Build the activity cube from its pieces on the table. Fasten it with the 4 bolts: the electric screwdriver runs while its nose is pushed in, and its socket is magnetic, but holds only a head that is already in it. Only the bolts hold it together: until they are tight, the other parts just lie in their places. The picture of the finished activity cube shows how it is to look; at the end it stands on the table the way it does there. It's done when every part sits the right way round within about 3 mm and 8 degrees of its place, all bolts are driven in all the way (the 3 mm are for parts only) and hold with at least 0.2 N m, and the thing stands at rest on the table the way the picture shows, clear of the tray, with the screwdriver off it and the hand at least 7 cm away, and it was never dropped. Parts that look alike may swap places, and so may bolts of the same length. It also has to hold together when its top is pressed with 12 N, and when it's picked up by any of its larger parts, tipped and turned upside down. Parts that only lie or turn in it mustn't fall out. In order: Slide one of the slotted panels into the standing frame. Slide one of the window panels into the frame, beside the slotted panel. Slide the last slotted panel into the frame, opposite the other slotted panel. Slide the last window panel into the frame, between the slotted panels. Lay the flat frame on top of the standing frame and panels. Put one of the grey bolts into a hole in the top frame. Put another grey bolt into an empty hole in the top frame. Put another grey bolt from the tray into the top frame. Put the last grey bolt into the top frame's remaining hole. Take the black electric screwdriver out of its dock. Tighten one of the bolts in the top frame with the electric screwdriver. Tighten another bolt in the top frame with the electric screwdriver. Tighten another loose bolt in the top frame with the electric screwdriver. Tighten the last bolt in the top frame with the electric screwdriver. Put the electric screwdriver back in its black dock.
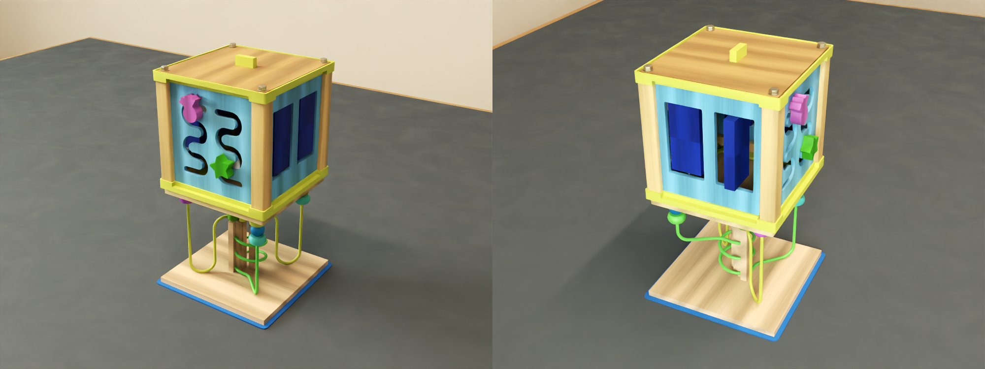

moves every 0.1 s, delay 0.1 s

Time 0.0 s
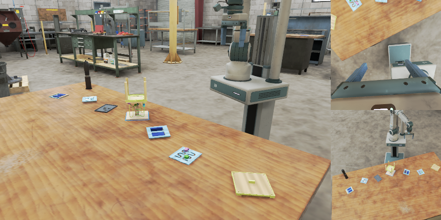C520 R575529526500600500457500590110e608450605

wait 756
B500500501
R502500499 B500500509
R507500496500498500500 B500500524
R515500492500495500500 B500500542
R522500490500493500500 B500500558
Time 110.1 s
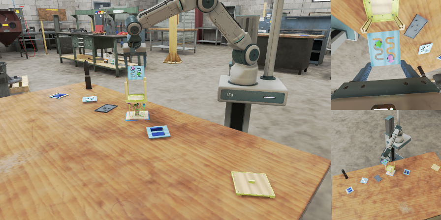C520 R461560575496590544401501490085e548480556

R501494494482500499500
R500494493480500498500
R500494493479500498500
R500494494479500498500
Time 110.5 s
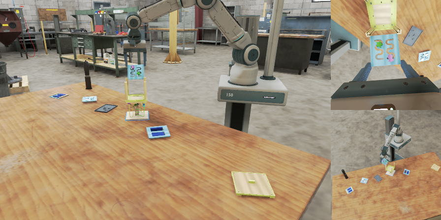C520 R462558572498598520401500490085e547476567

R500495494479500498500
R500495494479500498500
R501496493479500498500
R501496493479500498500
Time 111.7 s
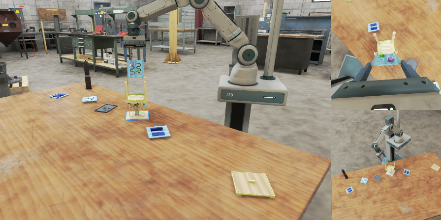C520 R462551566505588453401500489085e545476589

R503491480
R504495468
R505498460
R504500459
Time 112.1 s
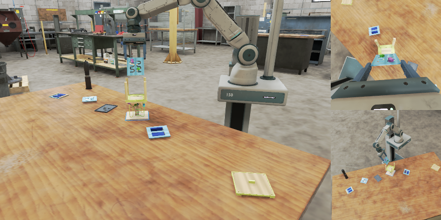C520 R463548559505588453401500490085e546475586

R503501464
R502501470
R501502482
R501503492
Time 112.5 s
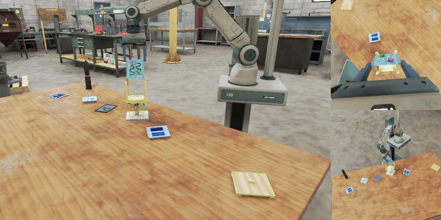C520 R465548544505588453401500489085e547474580

hold
hold
hold
hold
hold
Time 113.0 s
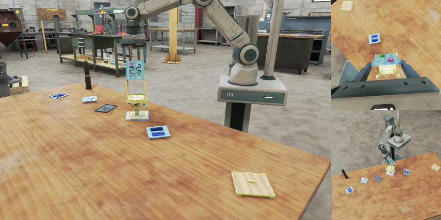C520 R465549542505588453401500490085e547474579

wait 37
R500501500500500500490
R499503500500500498490
R499506499501500497490
R499507500
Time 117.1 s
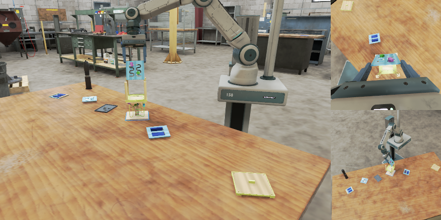C520 R465549542506588453401501489084e546475579

R499504500500500499500
R500502500
R499502499
R499502499500500501500
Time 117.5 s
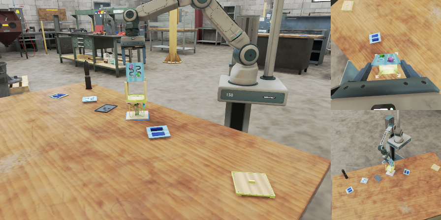C520 R464551542508588453401504490084e544477579

hold
R500501499500500503500
R501501500500500503500
R502501500
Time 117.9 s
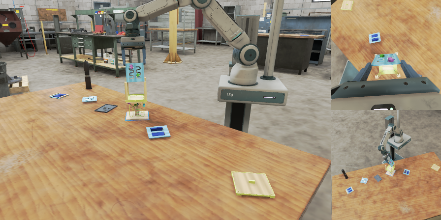C520 R464552542507588453401502489084e545476579

R501500501
R501500501500500501500
R501500501500500500500
hold
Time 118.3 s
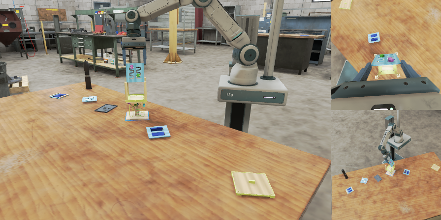C520 R465552542505588453401500489084e546475579

hold
hold
hold
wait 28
R500499499503500500500
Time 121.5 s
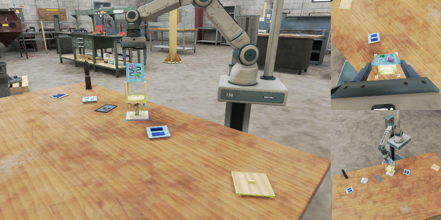C520 R465552542505588453401500490084e546475579

R500497496508500501500
R501496491513500501500
R501495488516500502500
R501496487517500502500
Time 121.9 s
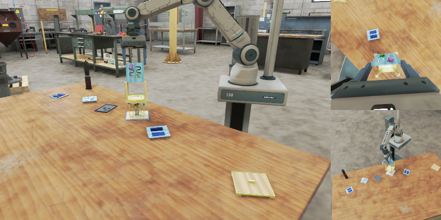C520 R465551540504593464401500490084e547474575

R501497487517500502500
R502499488516500501500
R502501488515500501500
R502502489513500501500
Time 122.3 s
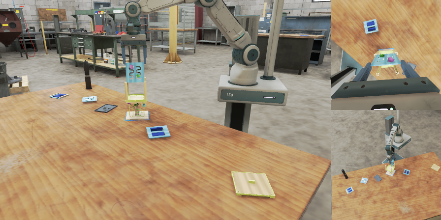C520 R466550534501599490401500490084e549476562

R501502491510500501500
R501502495506500500500
hold
hold
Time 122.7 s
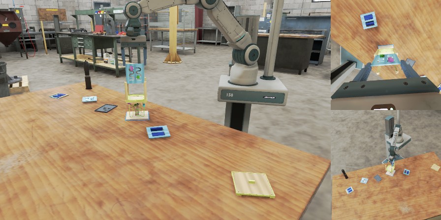C520 R466551532500600500401500490084e549477558

R500500500
hold
hold
hold
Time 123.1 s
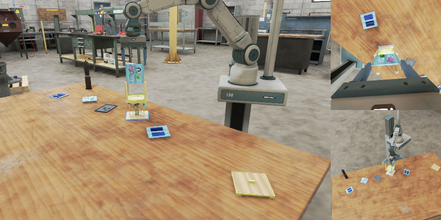C520 R466551532500600500401500490084e549478558

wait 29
R500502500
R500505500
R501511501
R501517501
R502523500
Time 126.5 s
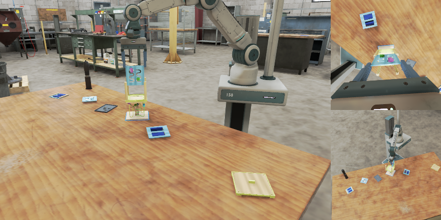C520 R466554532500600500401500489084e549478558

R502526500
R501527500
R500525501
R500522500
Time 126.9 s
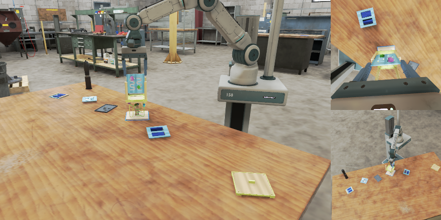C520 R466564532500600500401500489084e547480557

R500515500e498505495
R500510500
R500506500
hold
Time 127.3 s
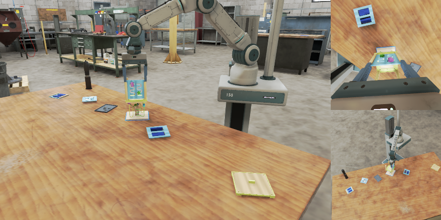C520 R466570532500600500401500489084e546482555

hold
R501501500
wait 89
R500501500500500500514
R500501500500500500512
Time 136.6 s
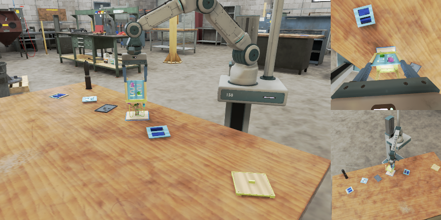C520 R466570532500600500401500489087e546482555

hold
R501497500
R501493498500501500500
R503489492501505500500
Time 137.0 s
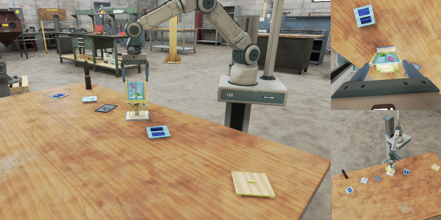C520 R466570532500600500401500489096e546482555

R505488484501511499504
R509493474502518498500
R513500467504525498500
R516511461505530498500
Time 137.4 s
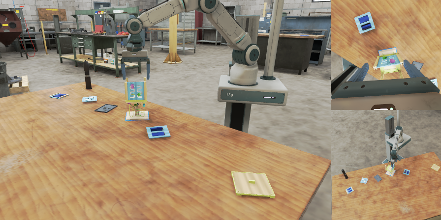C520 R469566524502600502400502509100e548483549

R516521459505534499500
R515531462506536499500
R514536464506536499500
R514539465506535500500
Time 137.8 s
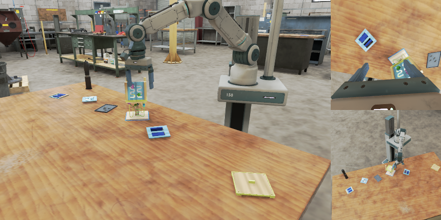C520 R474574510505600507413501549100e549489539

R514540466507535500500
R514540467507534501500
R512540469507533501500
R510537475506528502500
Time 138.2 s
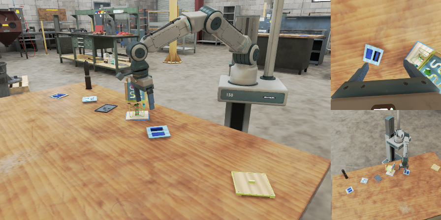C520 R480590496511599513446494584100e549503526

R508535480505522501500
R505529486503514501500
R502524491502507500500
R500516496501503500500
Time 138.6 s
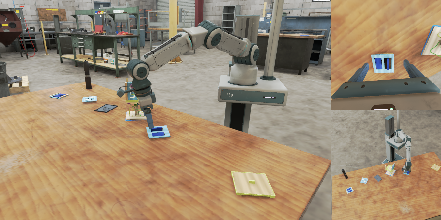C520 R484605487514598517477486596100e547520519

R499511500500501500500
hold
hold
R500500500
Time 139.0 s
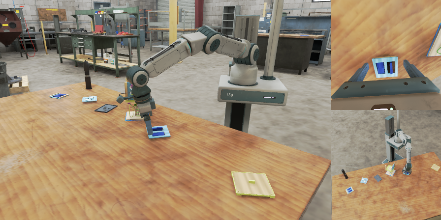C520 R484609487514597517479486597100e547522519

hold
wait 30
R500501500500500500497
R500503499
R499507499
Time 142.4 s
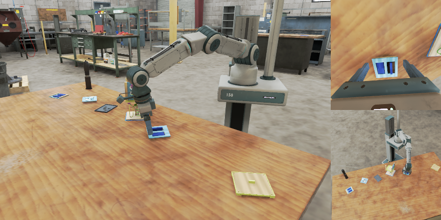C520 R484609487514598517479486597097e547522519

R498511500500500501500
R497513500
R498511500
R499509500499500500503
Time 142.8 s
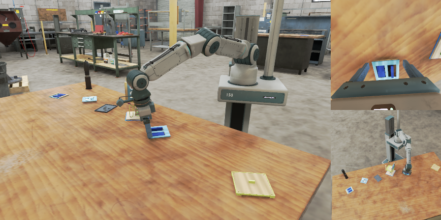C520 R483613487513598517479486597097e546524518

R500506500499500500503
R500503500500500500497
hold
hold
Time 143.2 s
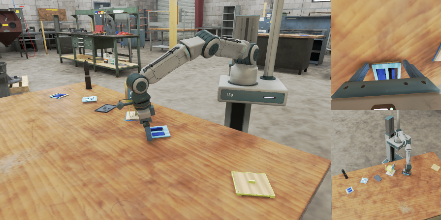C520 R483616487514598517479486597097e545526518

R500500501500500500497
hold
R499500500500500500497
hold
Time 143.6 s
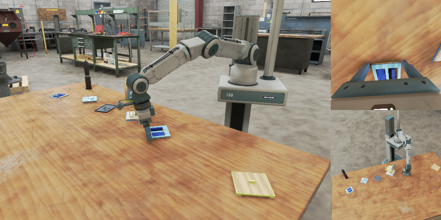C520 R483616487514598517479486597094e545526518

R500500500500500500497
hold
R501499500500500500497
hold
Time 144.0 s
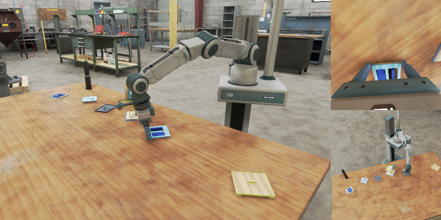C520 R483616487514598517479486597088e545527518

R500500500500500500497
hold
R500500500500500500497
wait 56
R499496500
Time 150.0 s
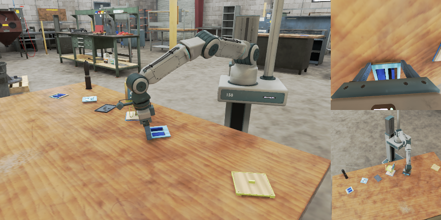C520 R483616487514598517479486597085e545526518

R499491501
R499481501
R500473501
R500463500
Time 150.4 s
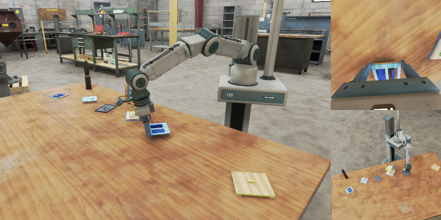C520 R482611487513598517479486597085e545524519

R500457499
R500456499
R500461499
R500471499
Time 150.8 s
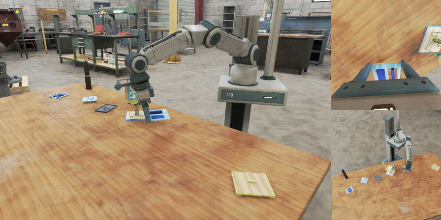C520 R482592486513598517479486597085e548514521

R500480500
R500490500
hold
hold
